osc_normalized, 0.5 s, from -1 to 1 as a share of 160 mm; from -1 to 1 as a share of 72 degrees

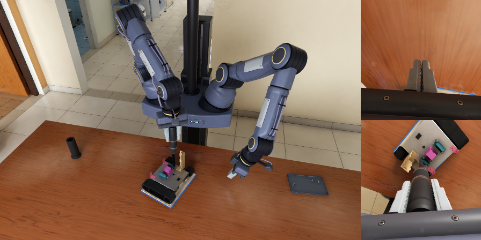R 423 22 229, 0 0 -100, 50 -87 0, 32. L 411 266 56, -8 -38 -92, 99 -13 -3, 2. Base. Camera 1143 244 915, -76 -20 -62, -24 97 -1

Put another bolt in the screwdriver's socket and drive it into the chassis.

[0.000, 0.000, 0.000, 0.000, 0.000, 0.000, 1.00, 0.006, -0.052, 0.031, -0.008, -0.012, -0.025, 1.00, 0.000, 0.000, 0.000]
